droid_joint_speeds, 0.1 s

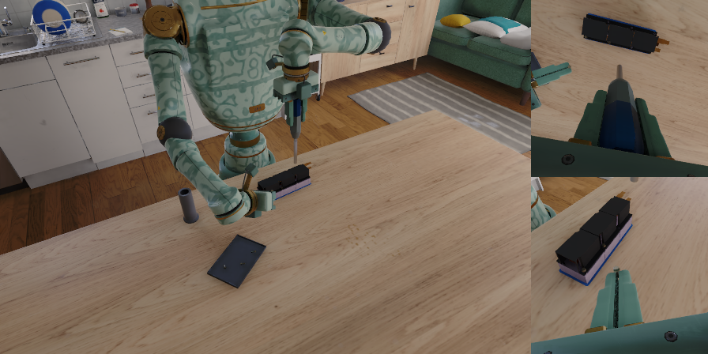R joints 47 15 -29 49 131 -129 104, 468 -116 853, -43 73 -52, 75 61 24, 2. L joints 89 11 -78 98 129 -127 -45, 418 -4 1046, -1 0 -100, -7 100 0, 29. Torso joints 356. Base. Camera 1135 -427 1517, -71 32 -63, 45 89 -5

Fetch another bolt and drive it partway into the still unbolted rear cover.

[-0.30, -0.01, 0.11, 0.26, 0.17, 0.37, 0.31, 1.00, -0.01, 0.00, 0.00, 0.00, 0.00, 0.00, -0.01, 1.00, 0.000, 0.000, 0.000, 0.00]
